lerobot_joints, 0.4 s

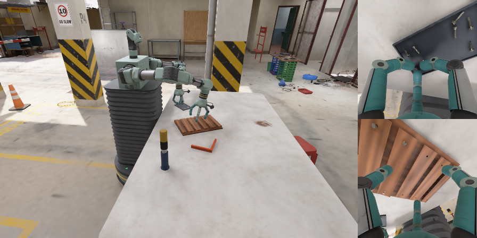R joints 101 26 -123 74 -96 94 -14, 548 -224 84, -19 -10 -98, -88 -43 22, 109, tips 0 -63 146, 54 31 147, -54 31 147. L joints 77 42 -99 130 -140 100 16, 357 163 17, 0 0 -100, 72 -69 0, 12, tips 0 14 133, 12 -7 133, -12 -7 133. Torso joints 304. Base. Camera 585 -1430 702, -13 88 -47, 99 14 0
{"right_j1.pos": 101.4, "right_j2.pos": 25.6, "right_j3.pos": -123.1, "right_j4.pos": 74.4, "right_j5.pos": -96.2, "right_j6.pos": 93.5, "right_j7.pos": -13.6, "right_grip.pos": 76, "right_thumb_x.pos": 0.0, "right_thumb_y.pos": -62.5, "right_thumb_z.pos": 146.2, "right_index_x.pos": 53.5, "right_index_y.pos": 31.0, "right_index_z.pos": 146.8, "right_middle_x.pos": -54.4, "right_middle_y.pos": 30.8, "right_middle_z.pos": 146.6, "left_j1.pos": 77.4, "left_j2.pos": 41.5, "left_j3.pos": -99.4, "left_j4.pos": 129.8, "left_j5.pos": -139.5, "left_j6.pos": 99.6, "left_j7.pos": 16.1, "left_grip.pos": 9, "left_thumb_x.pos": 0.0, "left_thumb_y.pos": 14.0, "left_thumb_z.pos": 132.8, "left_index_x.pos": 12.1, "left_index_y.pos": -7.4, "left_index_z.pos": 132.8, "left_middle_x.pos": -12.3, "left_middle_y.pos": -6.8, "left_middle_z.pos": 132.6, "t1.pos": 304.3, "forward.pos": 0.0, "left.pos": 0.0, "turn_left.pos": 0.0}

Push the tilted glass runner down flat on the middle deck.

{"right_j1.pos": 101.2, "right_j2.pos": 26.5, "right_j3.pos": -123.4, "right_j4.pos": 74.5, "right_j5.pos": -96.3, "right_j6.pos": 93.3, "right_j7.pos": -14.3, "right_grip.pos": 77, "right_thumb_x.pos": 0.0, "right_thumb_y.pos": -62.6, "right_thumb_z.pos": 146.2, "right_index_x.pos": 53.8, "right_index_y.pos": 31.3, "right_index_z.pos": 146.7, "right_middle_x.pos": -54.7, "right_middle_y.pos": 30.9, "right_middle_z.pos": 146.6, "left_j1.pos": 77.4, "left_j2.pos": 41.5, "left_j3.pos": -99.4, "left_j4.pos": 129.8, "left_j5.pos": -139.5, "left_j6.pos": 99.6, "left_j7.pos": 16.1, "left_grip.pos": 9, "left_thumb_x.pos": 0.0, "left_thumb_y.pos": 14.2, "left_thumb_z.pos": 133.0, "left_index_x.pos": 12.4, "left_index_y.pos": -7.6, "left_index_z.pos": 132.1, "left_middle_x.pos": -12.2, "left_middle_y.pos": -6.6, "left_middle_z.pos": 132.7, "t1.pos": 304.3, "forward.pos": 0.0, "left.pos": -0.1, "turn_left.pos": 0.0}
